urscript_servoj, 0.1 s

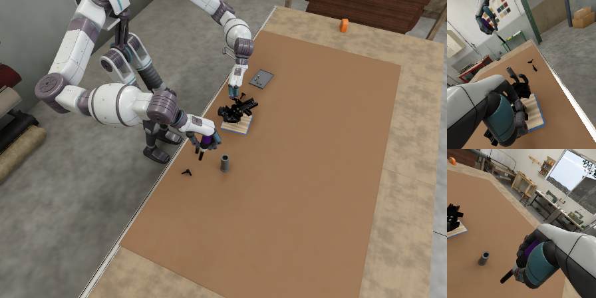R joints 68 73 -39 88 89 -65 -17, 720 -559 1093, 1 0 -100, 91 42 1, 25, tips 21 37 152, 33 83 154, 9 83 153. L joints 62 28 -56 101 67 -64 -22, 635 -65 873, 0 -8 -100, -24 97 -8, 0, tips 25 -46 133, 28 -69 135, 9 -56 78. Torso joints 510. Base. Camera 1089 -1178 2033, -25 54 -80, 91 42 0
servoj([1.1880, 1.2735, -0.6762, 1.5432, 1.5536, -1.1414, -0.3004]) # right
rq_move(201) # right
set_thumb([0.021, 0.037, 0.152]) # right
set_index([0.033, 0.083, 0.154]) # right
set_middle([0.009, 0.083, 0.153]) # right
servoj([1.0734, 0.4938, -0.9738, 1.7619, 1.1607, -1.1207, -0.3907]) # left
rq_move(255) # left
set_thumb([0.025, -0.046, 0.133]) # left
set_index([0.028, -0.069, 0.135]) # left
set_middle([0.009, -0.056, 0.078]) # left
set_torso([0.510])
set_base([0.000, 0.000, 0.0000])

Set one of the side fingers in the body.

rq_move(234) # right
set_thumb([0.023, 0.059, 0.145]) # right
set_index([0.032, 0.072, 0.151]) # right
set_middle([0.008, 0.070, 0.148]) # right
servoj([1.0893, 0.4856, -0.9792, 1.7341, 1.2199, -1.1375, -0.4765]) # left
rq_move(254) # left
set_thumb([0.025, -0.050, 0.131]) # left
set_index([0.028, -0.066, 0.134]) # left
set_middle([0.009, -0.056, 0.079]) # left
